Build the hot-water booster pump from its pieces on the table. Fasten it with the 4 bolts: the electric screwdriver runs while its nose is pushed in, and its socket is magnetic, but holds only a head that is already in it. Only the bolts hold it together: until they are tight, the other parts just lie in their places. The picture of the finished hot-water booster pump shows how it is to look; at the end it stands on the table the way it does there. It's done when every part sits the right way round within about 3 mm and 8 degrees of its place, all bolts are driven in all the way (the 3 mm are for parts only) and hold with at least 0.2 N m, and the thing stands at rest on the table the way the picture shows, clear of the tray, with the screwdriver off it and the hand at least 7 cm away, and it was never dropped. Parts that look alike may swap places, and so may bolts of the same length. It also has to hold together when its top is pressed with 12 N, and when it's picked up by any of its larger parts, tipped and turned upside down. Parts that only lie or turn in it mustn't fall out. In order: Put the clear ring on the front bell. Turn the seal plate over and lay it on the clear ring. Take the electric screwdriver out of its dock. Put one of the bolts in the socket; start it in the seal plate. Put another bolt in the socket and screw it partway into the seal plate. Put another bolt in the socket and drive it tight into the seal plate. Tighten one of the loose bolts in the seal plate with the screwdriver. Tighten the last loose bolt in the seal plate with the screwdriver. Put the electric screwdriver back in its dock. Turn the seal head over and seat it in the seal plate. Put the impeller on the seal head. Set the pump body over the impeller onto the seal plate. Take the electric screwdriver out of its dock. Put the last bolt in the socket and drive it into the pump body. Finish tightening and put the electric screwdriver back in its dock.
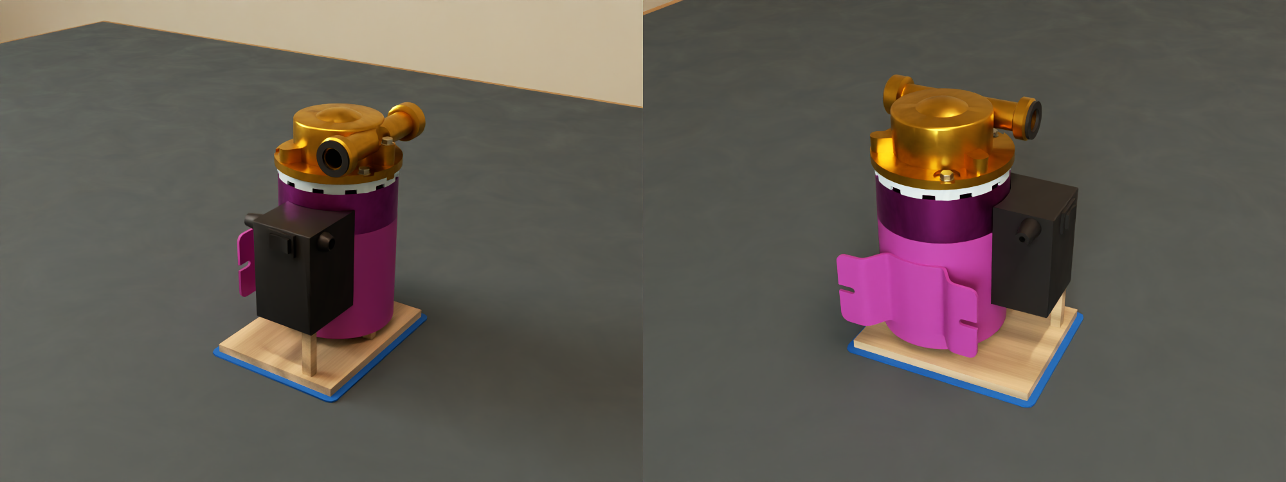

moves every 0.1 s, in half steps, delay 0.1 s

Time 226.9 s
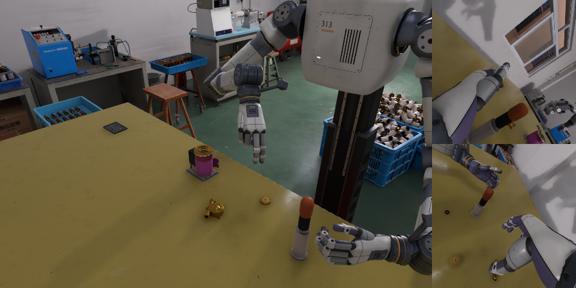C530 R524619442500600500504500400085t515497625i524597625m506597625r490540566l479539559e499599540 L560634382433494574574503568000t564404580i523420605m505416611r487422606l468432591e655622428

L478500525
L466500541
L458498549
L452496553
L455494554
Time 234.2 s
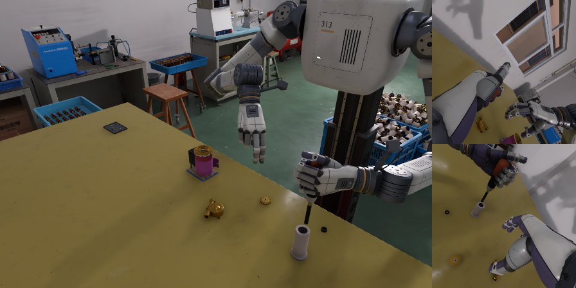C530 R524619442500600500504500400085t515497625i524597625m506597625r490540566l479539559e499600539 L546605408433493574574503568000t565405580i522448584m505451583r488454580l470450579e664621434

hold
Lr500501497
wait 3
Li500501497
hold
hold
Lm500501496
Li500501496
hold
hold
Lr500501497
hold
hold
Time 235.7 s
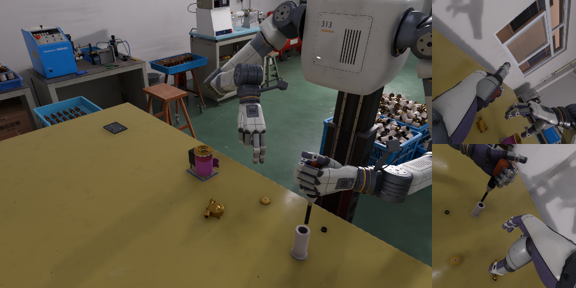C530 R524619442500600500504500400085t515497625i524597625m506597625r490540566l479539559e499600539 L546605408433493574574503568000t565405580i522449583m505451583r488455580l470450579e664621434

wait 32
Rm500499500
Rt500498500i498502500m500486498
Rt500495499i495506499m499464486
Rt500492499i493508499m500451463
Rt500493499i493506499m500463456
Ri496503499m501482468
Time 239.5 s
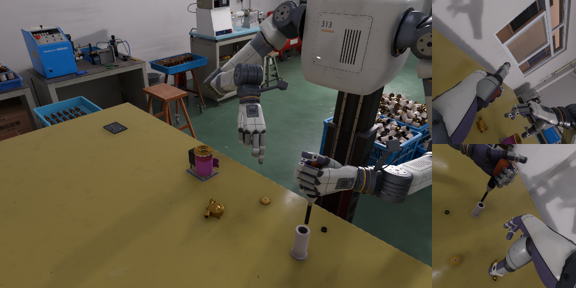C530 R524619442500600500504500400073t515490624i518604624m505552600r490540566l479539559e499600539 L546605408433493574574503568000t565405580i522449583m505451583r488455580l470450579e664621434

hold
Rm501499494
Rm500500496
hold
hold
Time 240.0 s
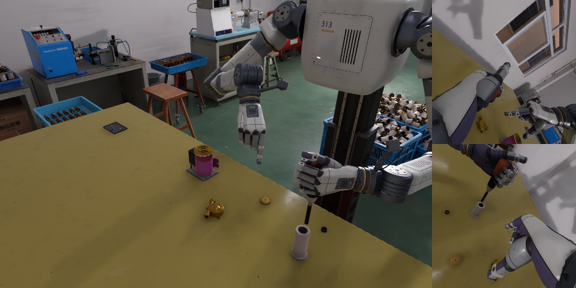C530 R524619442500600500504500400070t515488623i515603625m506544575r490540566l479539559e499600539 L546605408433493574574503568000t565405580i522449583m505451583r488455580l470450579e664621434

Rm500500499
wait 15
L500498500
R493502504500504500500 L493494498504498499500
R486504508500510500500 L484488496512498497500
R476504511500514500500 L473482493522498496500
R470504512498518501500 L463478487529496494500
